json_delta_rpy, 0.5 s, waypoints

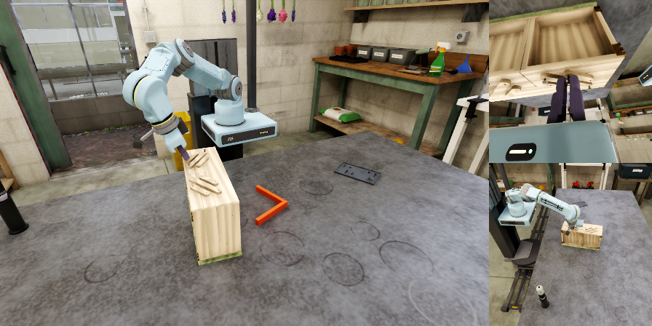R 598 -341 198, -1 36 -93, -100 3 3, 6. Base. Camera 1268 -449 521, -81 35 -48, 41 91 -2

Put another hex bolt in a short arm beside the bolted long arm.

{"arm": {"position": {"x": -1.1, "y": -0.5, "z": -3.1}, "rotation": {"roll": 1.3, "pitch": 0.5, "yaw": 0.0}, "grip": 0.00}}
